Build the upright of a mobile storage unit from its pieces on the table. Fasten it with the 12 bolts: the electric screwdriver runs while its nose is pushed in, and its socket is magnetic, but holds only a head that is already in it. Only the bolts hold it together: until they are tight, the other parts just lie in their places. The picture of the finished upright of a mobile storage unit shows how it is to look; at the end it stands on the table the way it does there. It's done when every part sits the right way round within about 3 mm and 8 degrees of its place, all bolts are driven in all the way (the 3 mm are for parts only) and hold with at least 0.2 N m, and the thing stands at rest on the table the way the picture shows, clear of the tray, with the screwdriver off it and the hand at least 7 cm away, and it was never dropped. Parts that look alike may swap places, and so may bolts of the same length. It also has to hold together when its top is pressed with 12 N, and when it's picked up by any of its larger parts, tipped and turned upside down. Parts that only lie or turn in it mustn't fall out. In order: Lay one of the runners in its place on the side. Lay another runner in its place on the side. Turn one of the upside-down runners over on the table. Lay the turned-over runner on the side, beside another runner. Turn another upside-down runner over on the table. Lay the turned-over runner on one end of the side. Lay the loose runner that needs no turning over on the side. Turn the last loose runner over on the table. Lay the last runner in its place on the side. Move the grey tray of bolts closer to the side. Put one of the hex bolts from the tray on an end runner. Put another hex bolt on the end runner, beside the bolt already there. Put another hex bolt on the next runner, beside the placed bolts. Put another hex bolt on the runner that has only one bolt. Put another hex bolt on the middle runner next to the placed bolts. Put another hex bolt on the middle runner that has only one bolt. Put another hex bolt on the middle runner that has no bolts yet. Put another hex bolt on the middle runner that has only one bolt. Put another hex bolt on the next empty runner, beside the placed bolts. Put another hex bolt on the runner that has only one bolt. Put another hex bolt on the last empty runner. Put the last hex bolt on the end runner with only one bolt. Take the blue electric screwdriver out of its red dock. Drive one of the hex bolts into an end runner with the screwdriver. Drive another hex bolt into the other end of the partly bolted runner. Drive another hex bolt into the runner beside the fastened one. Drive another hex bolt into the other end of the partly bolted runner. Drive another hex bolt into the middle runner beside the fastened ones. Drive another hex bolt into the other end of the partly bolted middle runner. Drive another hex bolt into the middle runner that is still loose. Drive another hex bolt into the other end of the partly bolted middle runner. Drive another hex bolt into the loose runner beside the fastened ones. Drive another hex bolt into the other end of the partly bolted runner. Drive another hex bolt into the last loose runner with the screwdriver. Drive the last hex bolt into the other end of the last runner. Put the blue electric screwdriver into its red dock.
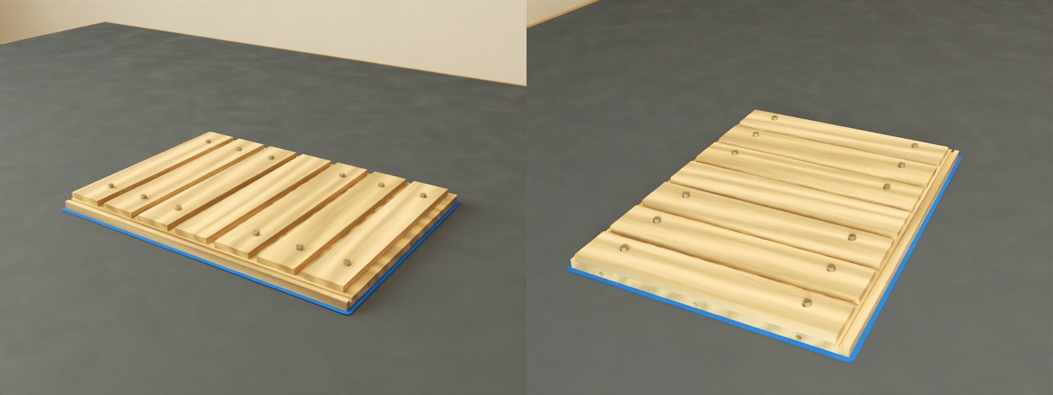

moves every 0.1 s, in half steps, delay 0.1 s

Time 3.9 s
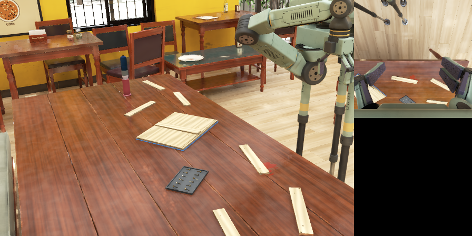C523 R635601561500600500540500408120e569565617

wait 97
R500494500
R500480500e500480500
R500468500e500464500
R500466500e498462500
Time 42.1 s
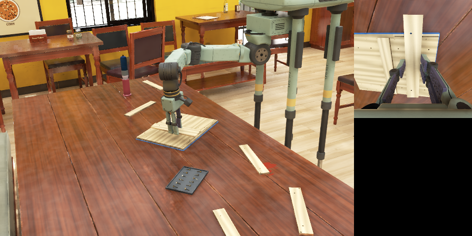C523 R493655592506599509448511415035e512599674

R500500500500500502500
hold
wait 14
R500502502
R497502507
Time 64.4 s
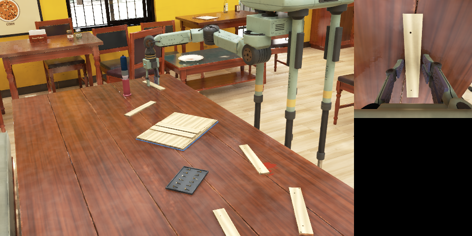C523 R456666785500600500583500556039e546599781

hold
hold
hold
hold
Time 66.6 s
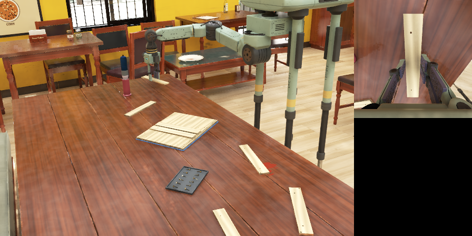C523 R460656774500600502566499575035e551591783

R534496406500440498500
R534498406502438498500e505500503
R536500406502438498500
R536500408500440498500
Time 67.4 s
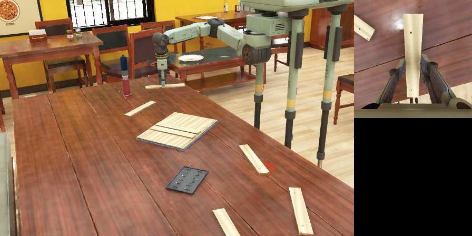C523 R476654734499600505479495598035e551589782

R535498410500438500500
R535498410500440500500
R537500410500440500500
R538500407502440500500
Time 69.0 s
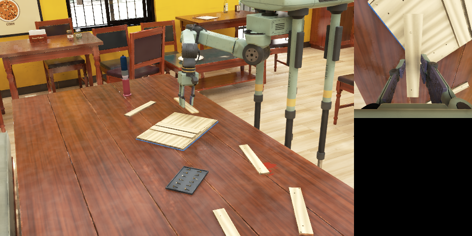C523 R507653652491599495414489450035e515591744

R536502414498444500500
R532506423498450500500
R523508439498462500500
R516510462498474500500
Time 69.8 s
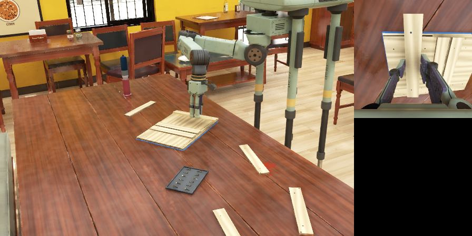C523 R516656630493599490448488415035e509594726

hold
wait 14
R496502499
R489504496
R480506494
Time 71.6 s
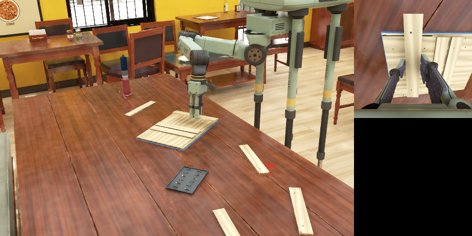C523 R515656630493599490448488416035e509594726

R472508494
R465512491
R461514490
R463514490
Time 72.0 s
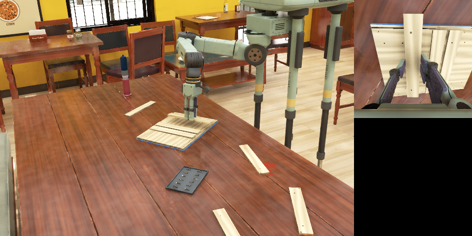C523 R509658629494599490448488415035e508596725

R467512491498500500500
R474512494
R483512498
R492510500
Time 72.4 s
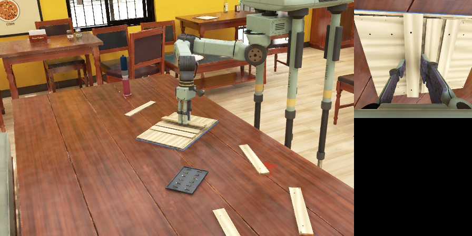C523 R502661627494599489448487416035e508598724

R498506498
hold
hold
R500500500
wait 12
R500502500
R500504500
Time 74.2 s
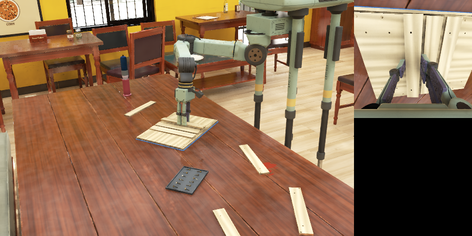C523 R502662627493599489448487416035e508599724

R500504500
R502504500
R500504500
hold
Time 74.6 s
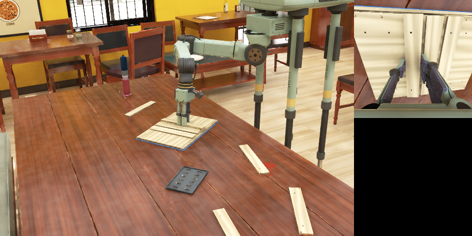C523 R502663627493599489448487416035e508599724

R500500500
hold
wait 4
R500500500500500500515
R500500500500500500506
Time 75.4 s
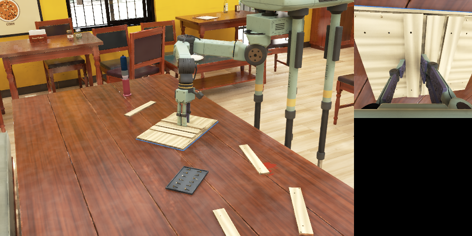C523 R502663627493599489448487416035e508599724

hold
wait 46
R498498500
R498492500
R496484501500502500511
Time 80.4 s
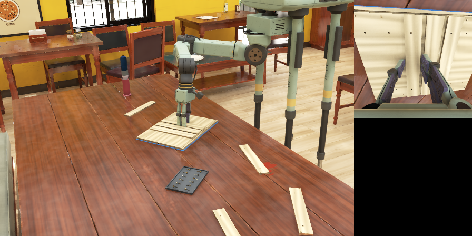C523 R502663627493599489448487416041e508599724

R486478509502510500500
R474476520502520500500
R457476534502532498500
R443478546502540498500
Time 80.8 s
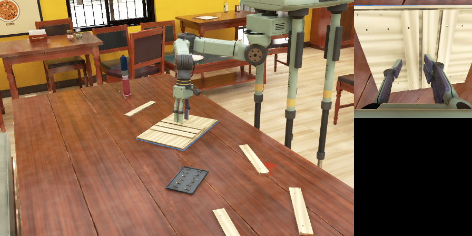C523 R498658630493599491439488422052e509596727

R432484554503548497500
R427490560503554497500
R423494560503556497500
R423494558502554498500
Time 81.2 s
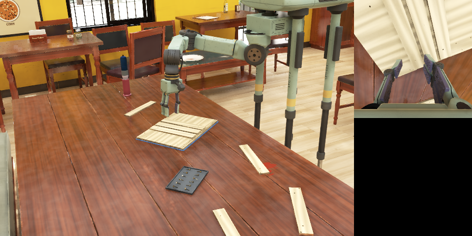C523 R483655642493600495414491449052e511593733

R424492562502554498500
R426492564501556496500
R426492564501556496500
R428494562502554498500
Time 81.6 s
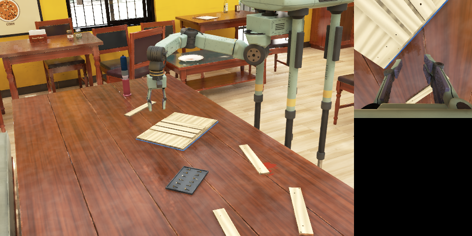C523 R466653656495600499401495489052e512593736

R426494564502554498500
R430494561499554496500
R433496556500552498500
R436500553500548498500
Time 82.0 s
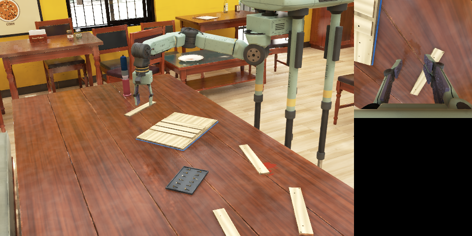C523 R450652669498600500405498530052e512593736

R448504543500538498500
R463508529500526500500
R479508515500516500500
R491508506
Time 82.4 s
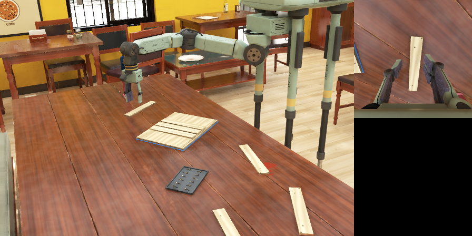C523 R440653678500600500416500554052e511594734

R498504500500502502500
R500502500
hold
hold
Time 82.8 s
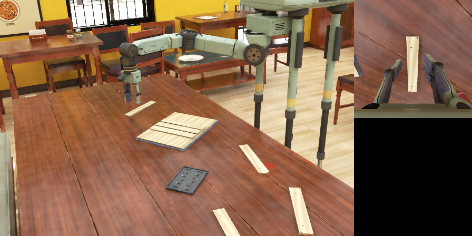C523 R439654678499600500417500556052e511595734

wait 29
R497500497
R493504489
R487512478500500500503
R478520466
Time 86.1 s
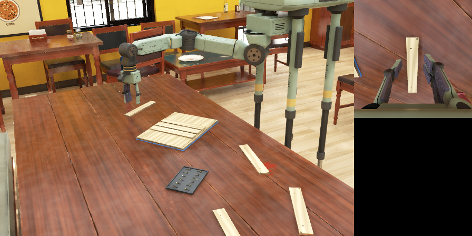C523 R438654676499600500417500555052e510595731

R472526459
R474528457500500500495
R479528462
R486526476
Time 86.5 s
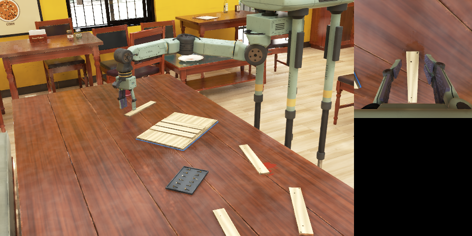C523 R433660668500600500417500555050e507600719

R491524490
R495518495
R500514498
R500510500
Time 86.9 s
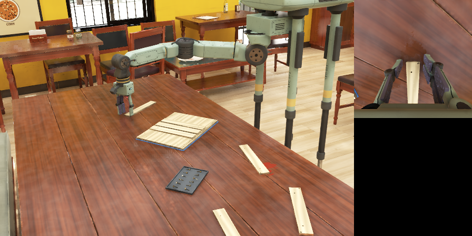C523 R431665665500600500417500555050e506602716

R500508502
hold
R500500500
hold
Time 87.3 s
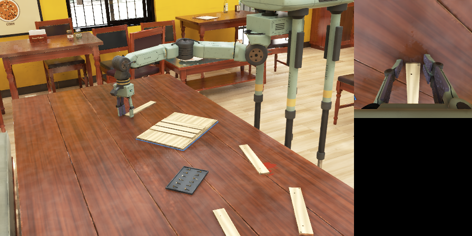C523 R431666665500600500417500556050e506602717

hold
R500500500500500500475
hold
hold
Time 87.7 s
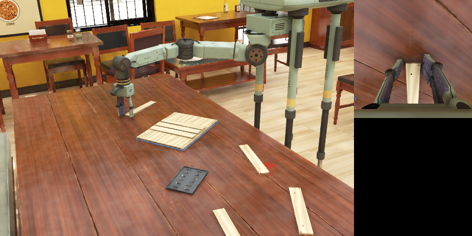C523 R431666665500600500417500556041e506602717

hold
hold
hold
hold
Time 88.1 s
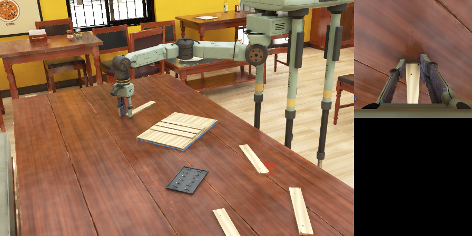C523 R431666665500600500417500555035e506602717

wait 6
R500496500
R500484502497500503500
R500464502491500506500
R501440504484500510500
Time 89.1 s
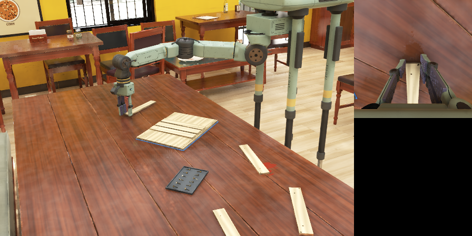C523 R431662666497600497417500555035e507601720

R500426502477500516500
R500418500470500519500
R500416500464500523500
R498420500460500523500
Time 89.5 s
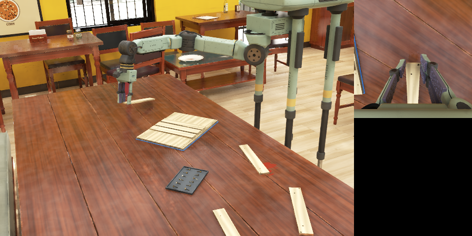C523 R432645666483595476417499556035e512595737

R500422500459498526500
R500426500459498526500
R500432500459500526500
R498440500459500526500
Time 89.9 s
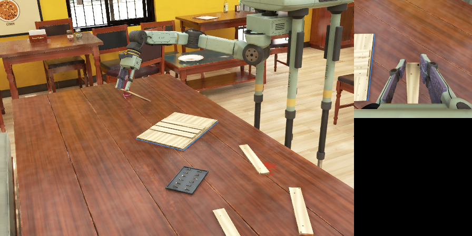C523 R432629666465579449417499555035e520599755

R498446500459500526500e533562554
R500454500459500526500
R500460498459500526500
R500470498461500527500
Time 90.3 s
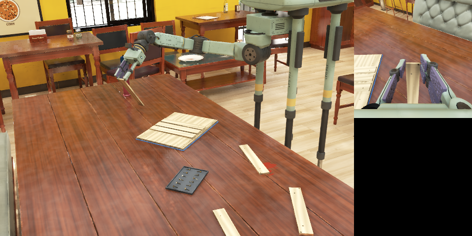C523 R432618666452551429417500556035e527613765

R498478498461500527500
R498486498459498526500
R500496498462498523500
R500506498471500519500
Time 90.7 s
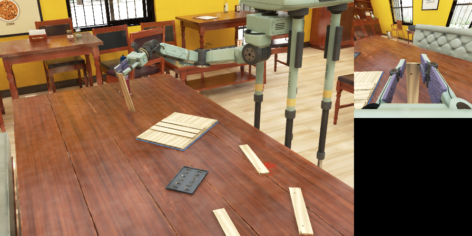C523 R431614666446518418417500555035e533635766

R500510498480502513500
R500512498489500507500
R500510498
hold
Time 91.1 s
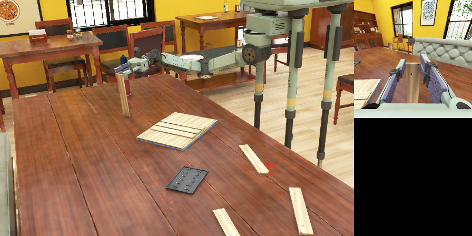C523 R431616665445507417417500555035e535644764

R500502498500500500500
hold
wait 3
R500502500
R500504500
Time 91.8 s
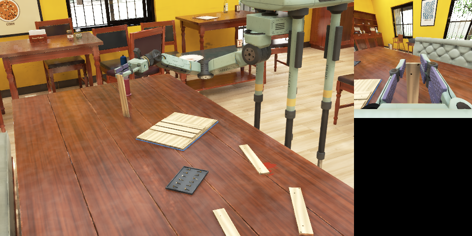C523 R431616665445507417417500555035e535645763

R500504500
R500504500
R500500500
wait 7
R500502502
R506504509502500500500
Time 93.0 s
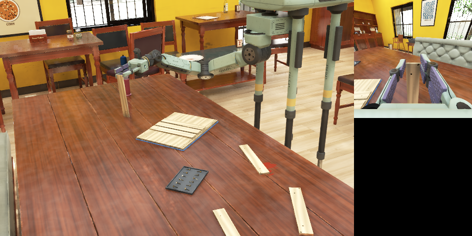C523 R431616665445507417417500555035e535645763

R512506516
R516506523505500497500
R519506530510500491500
R522506534521500485500
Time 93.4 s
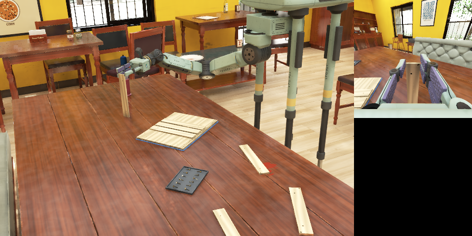C523 R434616669444509417417499556035e539643768

R524506534530498479500
R521508530537500475500
R518508527541500472500
R516510523541500472500
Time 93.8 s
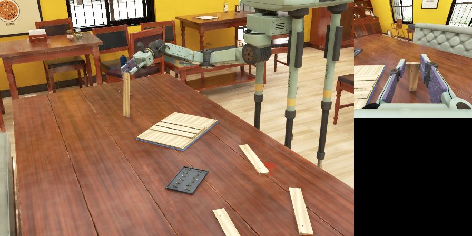C523 R439617676448535422417499556035e538624775

R513510520541500472500
R510512518541500472500
R509512514541500472500
R509514514543500472500
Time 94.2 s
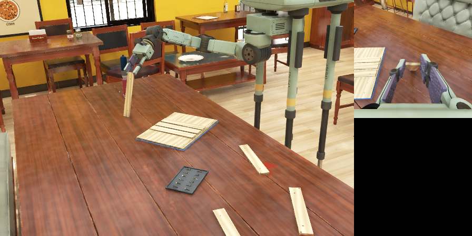C523 R442618681458566437417500555035e533603772

R511514514543500472500
R512518518543500472500
R511520520543500472500
R513522522541500474500
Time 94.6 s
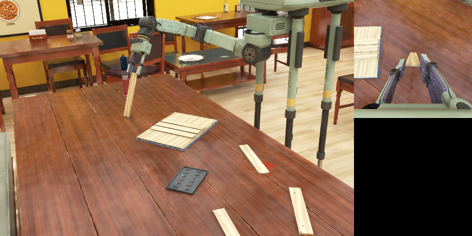C523 R445620685475589462417500555035e527588761

R516524523539500475500
R519532529538500477500
R524538535534500478500
R528548541527500484500
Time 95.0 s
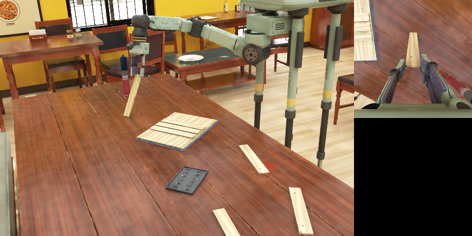C523 R449625691492599488417500555035e523581753

R526552543518500488500
R526558541511500493500
R524560535
R524564532
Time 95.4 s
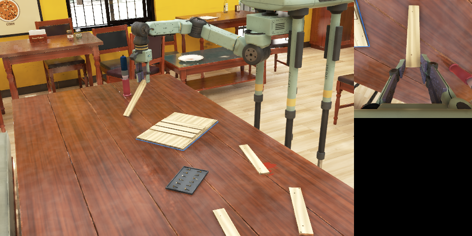C523 R454637700499600500417499555035e525584758

R520566526
R515562519
R510562518502500498500
R509554512
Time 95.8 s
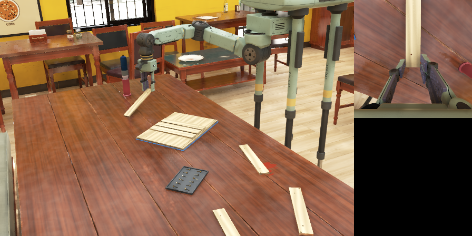C523 R458651705499600500417499555035e528591764

R506550509
R503542505
R501534504
R500524502
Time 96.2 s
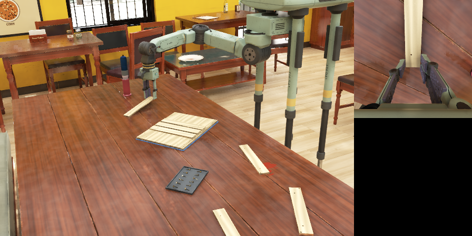C523 R459660707500600500417500555035e529594765

R500524502
R500520502
R500514502
hold
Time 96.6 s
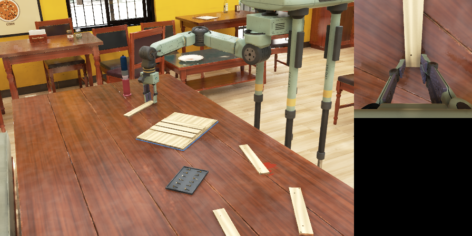C523 R459666708500600500417500555035e528597766

R500502500
hold
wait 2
R500502500500500500517
hold
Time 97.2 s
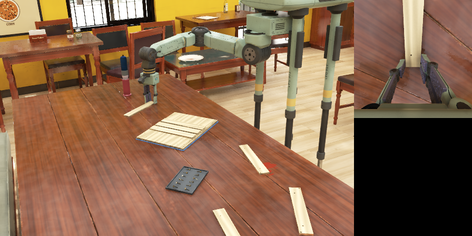C523 R459666708500600500417500555036e528597766

hold
hold
hold
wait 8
R500494500
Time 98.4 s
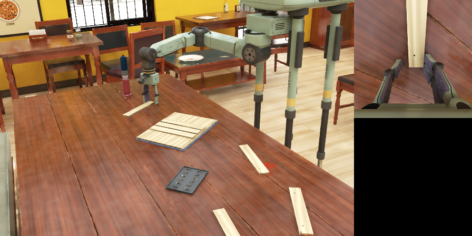C523 R459666708500600500417500555052e528597766

R500484500
R497474497
R491464488
R481462471
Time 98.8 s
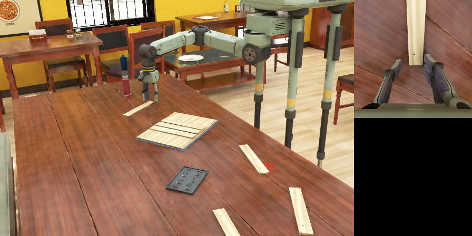C523 R458661706500600500417500555052e528595764

R474464457
R462470439
R453478427
R450488423
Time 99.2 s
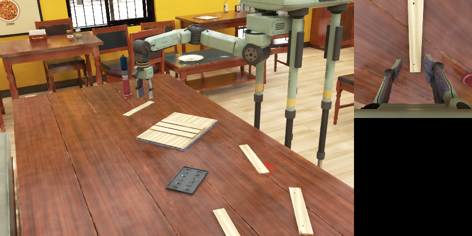C523 R451654694500600500417500555052e520592752

R448490424
R456494434
R466500450
R476506468
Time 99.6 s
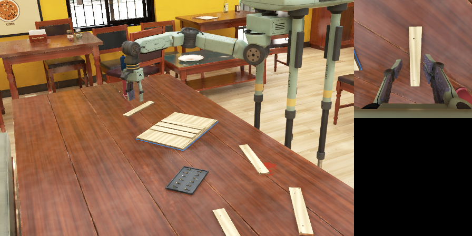C523 R442653681501600500417501555052e513593739

R486508483
R495506495
hold
R500502500
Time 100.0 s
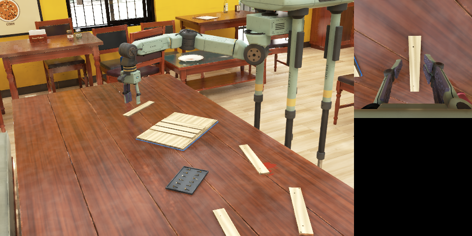C523 R439654678500600500417500555052e511594733

hold
R500500500
hold
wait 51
R501504504
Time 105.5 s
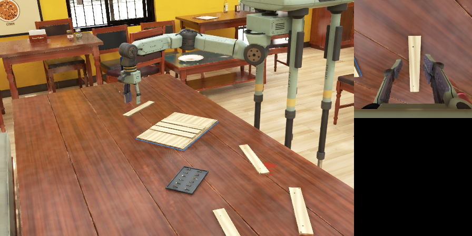C523 R439654678500600500417500555052e511594733

R504510507500500500494
R508520517
R510528524500498500500
R511534528
